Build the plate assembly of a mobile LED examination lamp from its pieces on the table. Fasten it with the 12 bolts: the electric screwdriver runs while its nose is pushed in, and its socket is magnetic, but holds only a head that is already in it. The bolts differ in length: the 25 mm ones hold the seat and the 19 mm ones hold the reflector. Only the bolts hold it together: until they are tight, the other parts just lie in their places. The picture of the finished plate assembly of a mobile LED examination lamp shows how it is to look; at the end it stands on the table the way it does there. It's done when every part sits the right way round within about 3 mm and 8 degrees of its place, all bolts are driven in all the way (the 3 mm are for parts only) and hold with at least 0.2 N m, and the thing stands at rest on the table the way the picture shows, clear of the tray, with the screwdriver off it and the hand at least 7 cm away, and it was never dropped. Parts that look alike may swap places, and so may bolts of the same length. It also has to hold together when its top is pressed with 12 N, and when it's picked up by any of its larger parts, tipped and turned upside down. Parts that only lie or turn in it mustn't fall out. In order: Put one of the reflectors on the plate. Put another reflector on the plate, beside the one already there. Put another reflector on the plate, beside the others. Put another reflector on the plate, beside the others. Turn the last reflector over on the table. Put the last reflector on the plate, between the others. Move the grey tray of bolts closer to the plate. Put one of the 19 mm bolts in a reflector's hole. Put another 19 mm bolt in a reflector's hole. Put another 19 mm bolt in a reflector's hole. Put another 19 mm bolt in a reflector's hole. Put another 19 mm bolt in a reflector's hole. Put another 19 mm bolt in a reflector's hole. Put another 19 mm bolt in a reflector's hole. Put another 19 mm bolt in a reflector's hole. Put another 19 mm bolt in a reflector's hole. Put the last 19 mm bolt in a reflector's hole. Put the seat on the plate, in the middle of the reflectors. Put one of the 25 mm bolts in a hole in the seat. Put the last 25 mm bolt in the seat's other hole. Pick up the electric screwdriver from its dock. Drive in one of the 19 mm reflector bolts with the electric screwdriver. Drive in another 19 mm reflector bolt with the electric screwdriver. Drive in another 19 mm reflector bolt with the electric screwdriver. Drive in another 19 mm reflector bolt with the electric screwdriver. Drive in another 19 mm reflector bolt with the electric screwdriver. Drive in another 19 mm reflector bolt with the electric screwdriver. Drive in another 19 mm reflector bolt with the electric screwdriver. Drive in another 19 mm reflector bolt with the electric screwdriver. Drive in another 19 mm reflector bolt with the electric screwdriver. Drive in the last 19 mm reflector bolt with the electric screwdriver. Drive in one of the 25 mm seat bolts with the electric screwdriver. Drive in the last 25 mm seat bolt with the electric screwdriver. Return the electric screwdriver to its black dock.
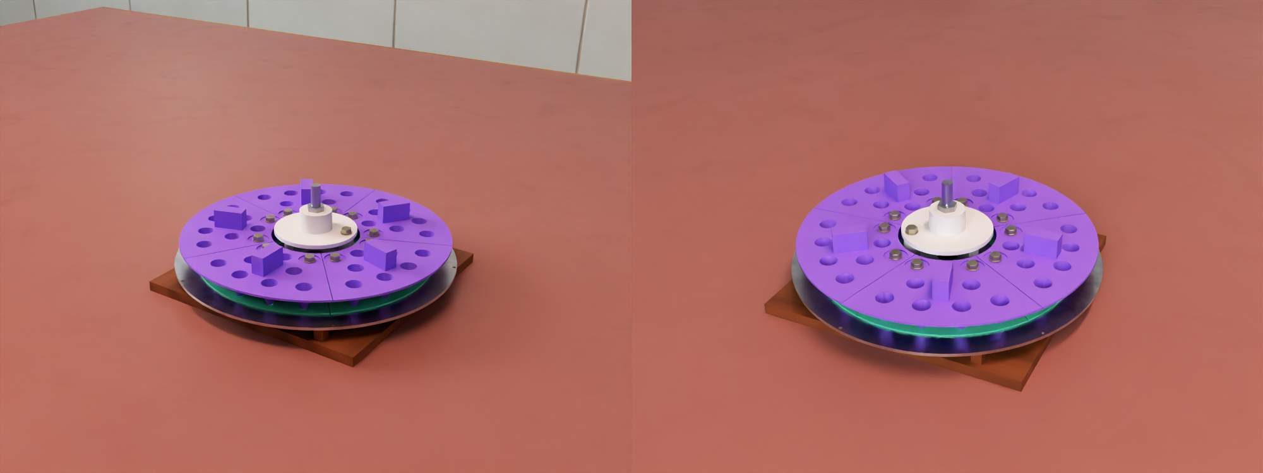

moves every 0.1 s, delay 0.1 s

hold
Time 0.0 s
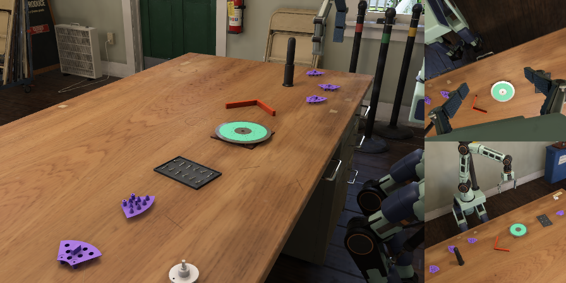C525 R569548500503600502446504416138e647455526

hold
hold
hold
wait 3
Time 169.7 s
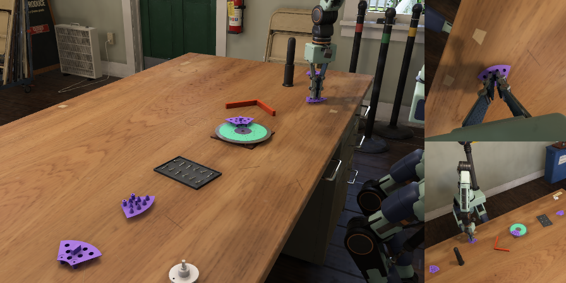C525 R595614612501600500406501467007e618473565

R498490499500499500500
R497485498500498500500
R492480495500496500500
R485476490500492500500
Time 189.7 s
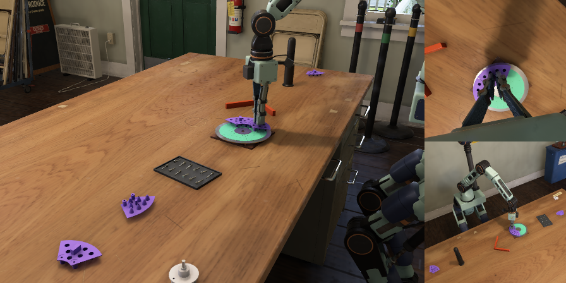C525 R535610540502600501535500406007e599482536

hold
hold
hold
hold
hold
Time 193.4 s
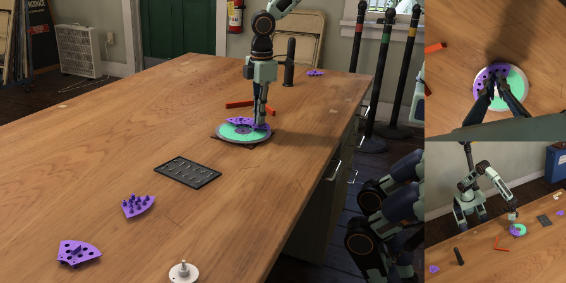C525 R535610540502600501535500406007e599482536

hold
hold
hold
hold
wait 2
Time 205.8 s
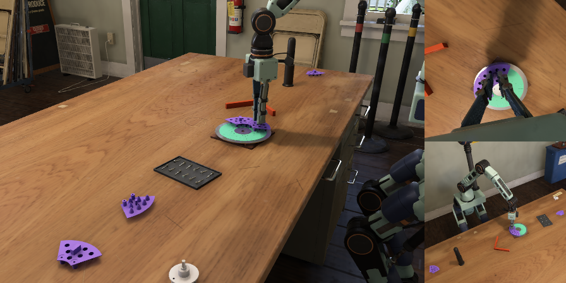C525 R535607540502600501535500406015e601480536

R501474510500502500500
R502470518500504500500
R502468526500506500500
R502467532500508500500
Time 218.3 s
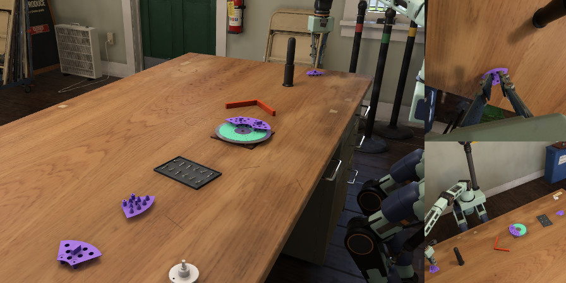C525 R615603698501600500401501484021e632516614

R500504503
R501509505
R501513508500501500500
R500515509
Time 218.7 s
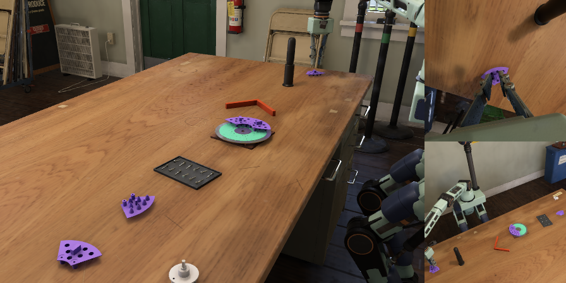C525 R615606701501600500401501485021e633522616

R500516509
R500515507
R500513504
R500510502
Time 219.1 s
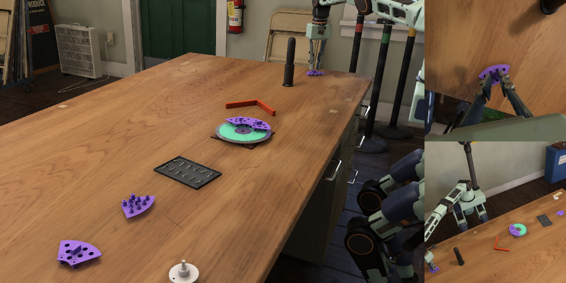C525 R615613704501600500401501485021e636532619

R500506501
R500503501
hold
hold
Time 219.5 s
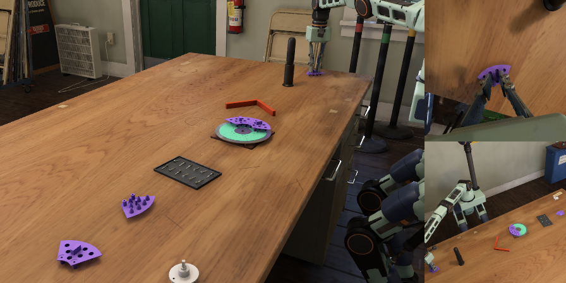C525 R615614704501600500401501485021e636534619

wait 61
R500501500500500500486
hold
R500500500
hold
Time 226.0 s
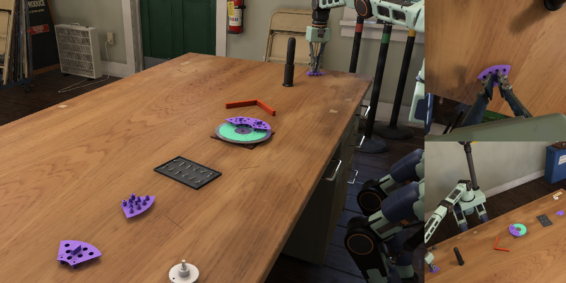C525 R615614704501600500401501485007e636534619

R500500500500500500497
hold
hold
hold
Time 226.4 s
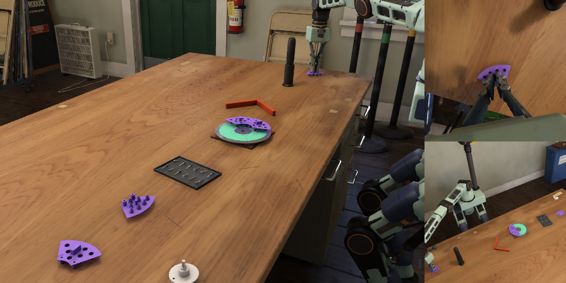C525 R615614704501600500401501485007e636534619

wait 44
R500497500
R500494500
R498488499
R496482498
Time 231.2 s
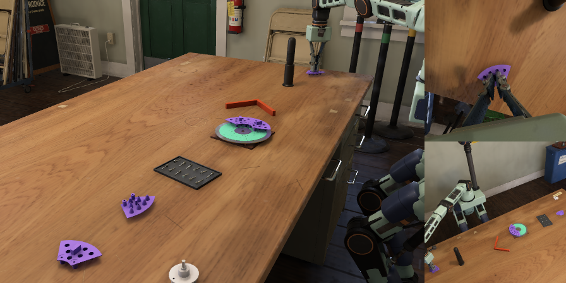C525 R615611704501600500401501485007e636532619

R491474495500499500500
R486469490
R480465485500498500500
R475464482500498500500
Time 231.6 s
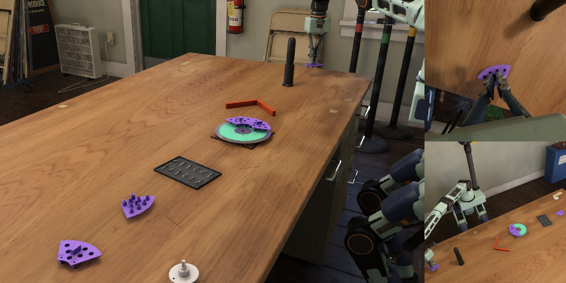C525 R610601701501600500401501484007e632521615

R471463480500497500500
R470463479
R470463477499497500500
R470463476499497500500
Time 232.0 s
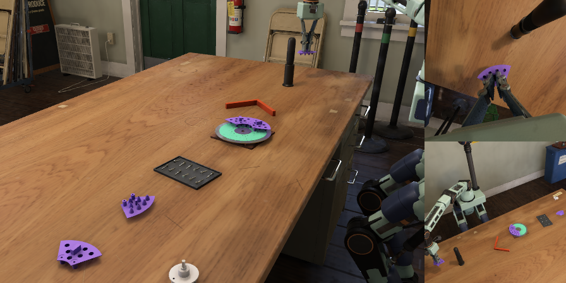C525 R596582691501600500402501480007e625509608

R469464475500497500500
R469466474500497500500
R469469471499497500500
R468471469499497499500
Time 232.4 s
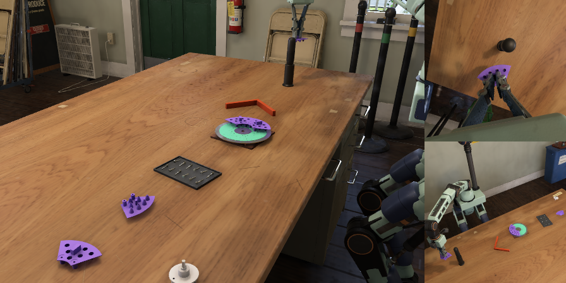C525 R584569681500600501403501476007e620500600

R468471467500496499500
R468471466500496500500
R470476465499497500500e487488478
R471482464499497500500
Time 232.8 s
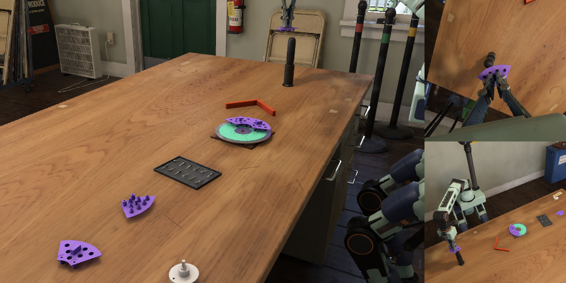C525 R570556666501600501404501471007e614493590

R471488460499496500500
R472492457500496500500
R472496455500496500500
R473498454500496500500
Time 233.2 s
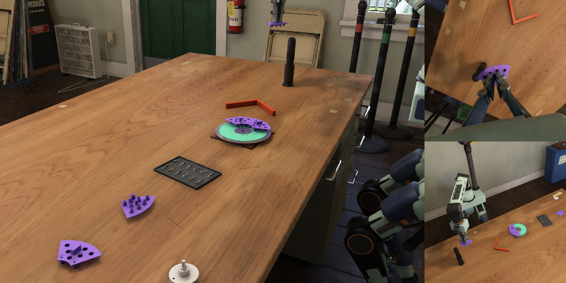C525 R557551649501600501406501465007e610485577

R475499452499496500500
R477499450499496500500
R478499450500496500500
R480498449500496500500
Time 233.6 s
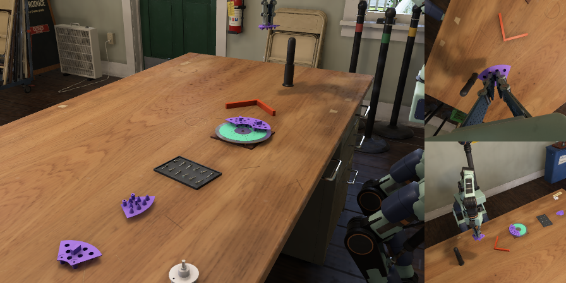C525 R545551625501600501409501459007e609479564

R483500449499496500500
R486502450499497500500
R487507452500497500500
R489512453500496500500
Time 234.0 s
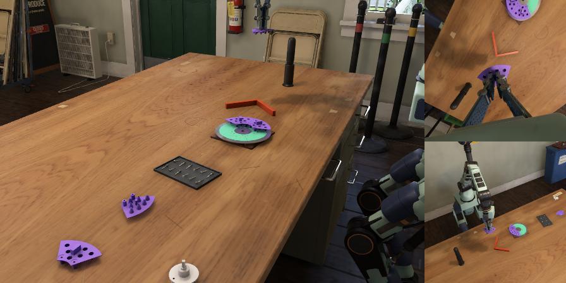C525 R539552603501600501411501454007e610474553

R491517453499496500500
R493521452499497500500e501496477
R493524451500497499500
R492524451500497499500
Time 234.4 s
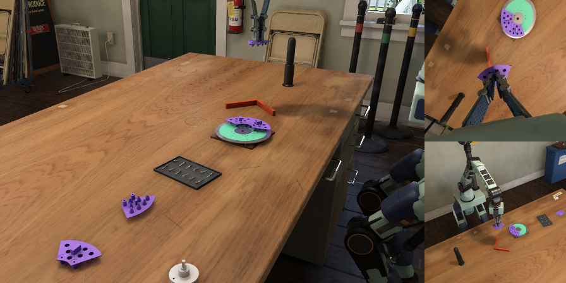C525 R535561582501600501414502449007e611472543

R493525453500497500500
R495526454500497501500
R496528455499497500500
R498530456499497500500
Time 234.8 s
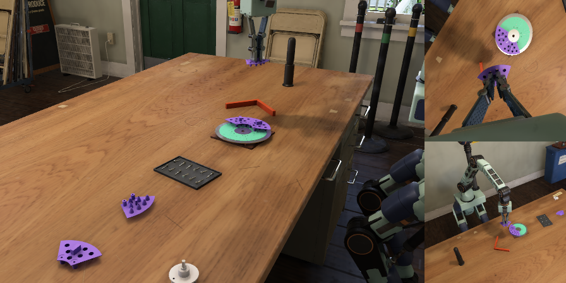C525 R533571564501600501416502446007e610472535

R500532457
R501533456500498500500
R501534457500497500500
R501534458500497500500
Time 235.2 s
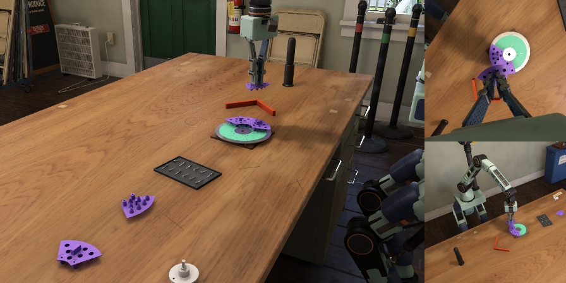C525 R532585545501600501418502443007e607475528

R501533459
R500531464500498501500
R500528471
R500523480499499500500
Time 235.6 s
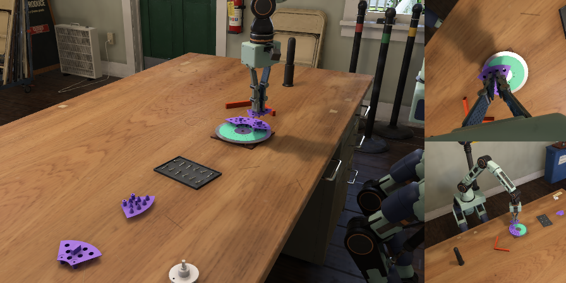C525 R533600528501600502420502440007e603479521

R499517488499499500500
R499511496
R499504499
hold
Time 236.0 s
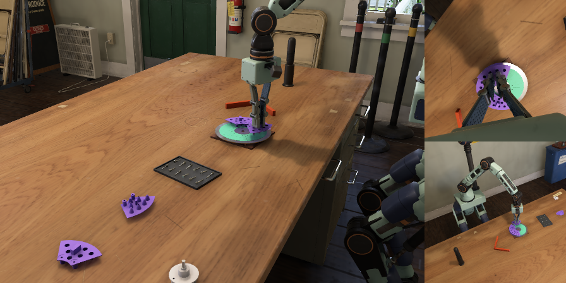C525 R532606524501600501421502439007e601482519

R500500500
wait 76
R500501500
R500502500
R499504500500500501500
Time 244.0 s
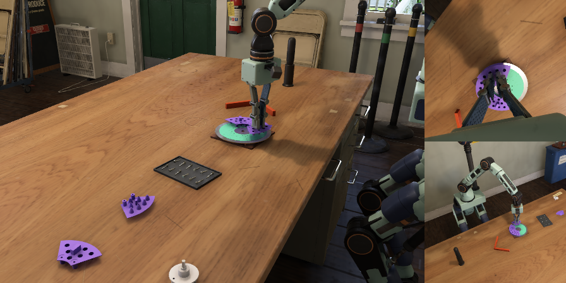C525 R532607524501600501421501439007e601482519

R499506500
R499507500
R498507501
R498505502
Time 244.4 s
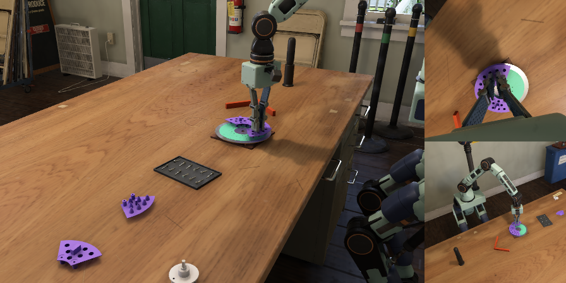C525 R532609524500600501421501439007e599484519

R498503502
hold
hold
R500501501
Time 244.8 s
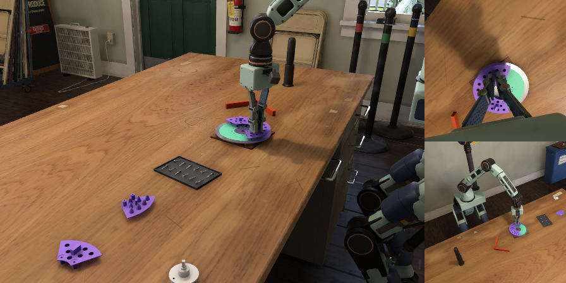C525 R531610524500600501421501439007e599484520

hold
hold
R500501500
hold
hold
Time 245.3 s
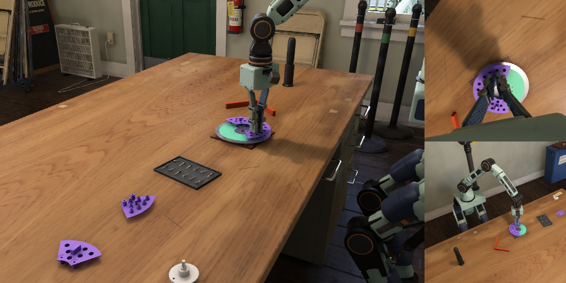C525 R531610524500600501421501439007e599484520

hold
hold
hold
hold
hold
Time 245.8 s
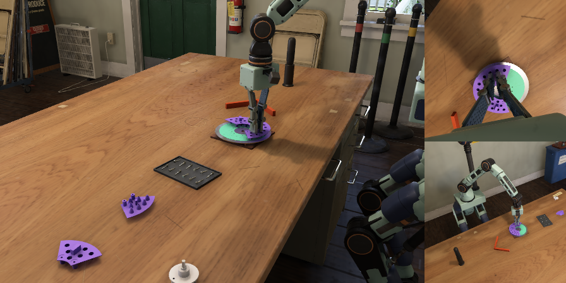C525 R531610524500600501421501439007e599484520

hold
hold
hold
hold
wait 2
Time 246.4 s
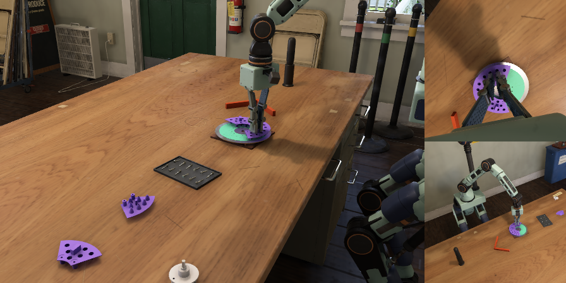C525 R531610524500600501421501439007e599484520

hold
hold
hold
hold
hold
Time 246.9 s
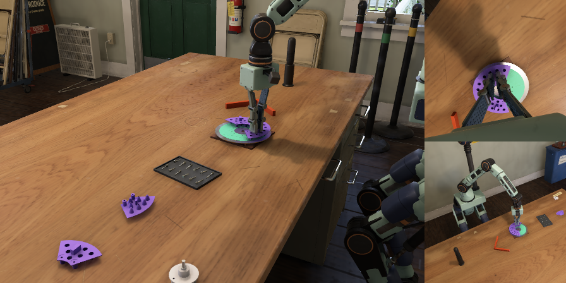C525 R531610524500600501421501439007e599484520

hold
hold
hold
hold
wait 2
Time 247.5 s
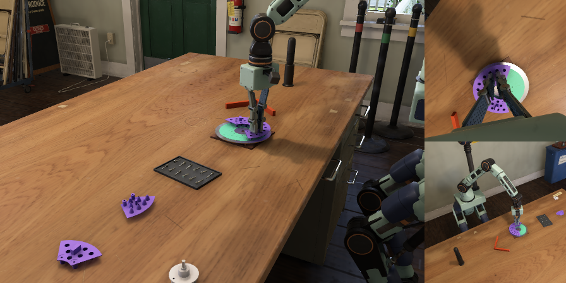C525 R531610524500600501421501439007e599484520

hold
hold
hold
hold
hold
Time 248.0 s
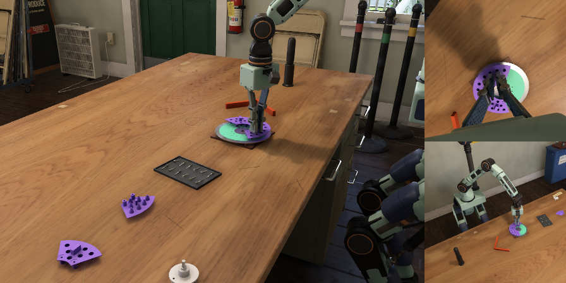C525 R531610524500600501421501439007e599484520

hold
hold
hold
hold
hold
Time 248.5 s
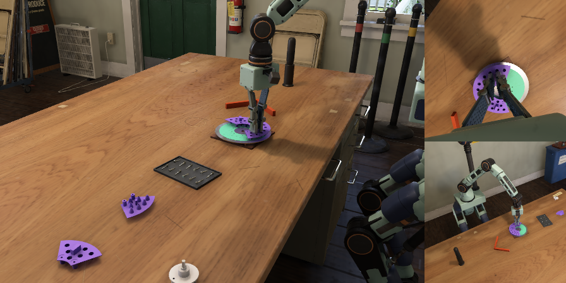C525 R531610524500600501421501439007e599484520

hold
hold
hold
hold
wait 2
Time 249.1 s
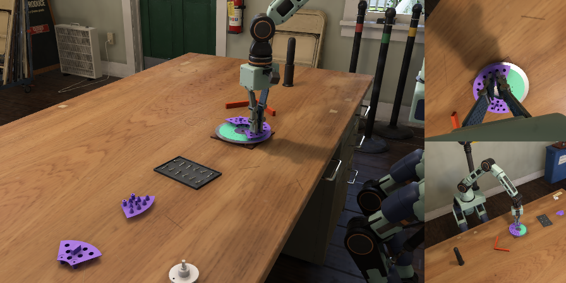C525 R531610524500600501421501439007e599484520

hold
hold
hold
hold
hold
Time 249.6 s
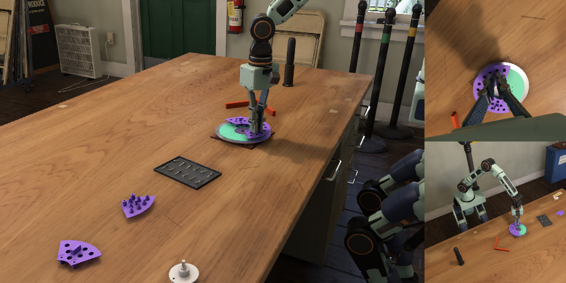C525 R531610524500600501421501439007e599484520

hold
hold
hold
hold
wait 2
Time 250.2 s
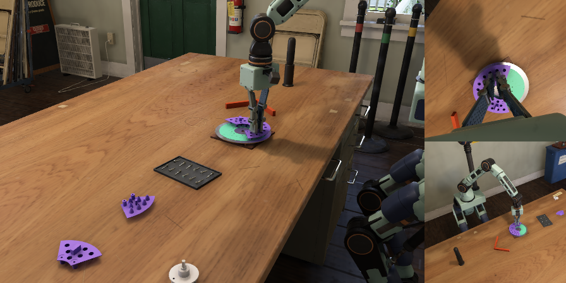C525 R531610524500600501421501439007e599484520

hold
hold
hold
hold
hold
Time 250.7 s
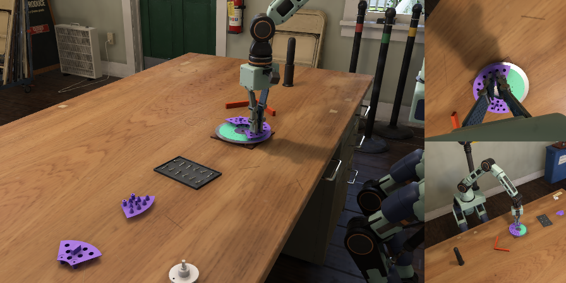C525 R531610524500600501421501439007e599484520

hold
hold
hold
hold
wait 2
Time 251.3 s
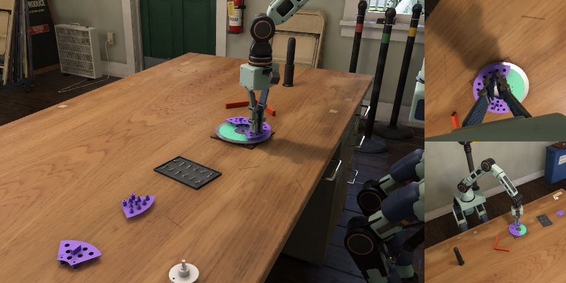C525 R531610524500600501421501439007e599484520

hold
hold
hold
hold
hold
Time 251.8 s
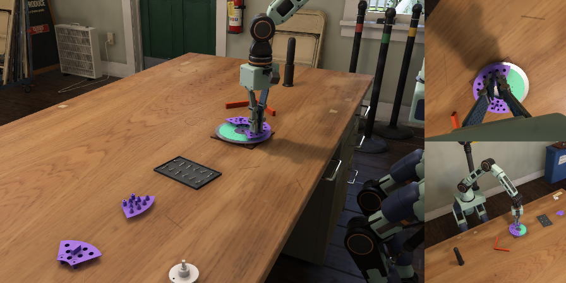C525 R531610524500600501421501439007e599484520

hold
hold
hold
hold
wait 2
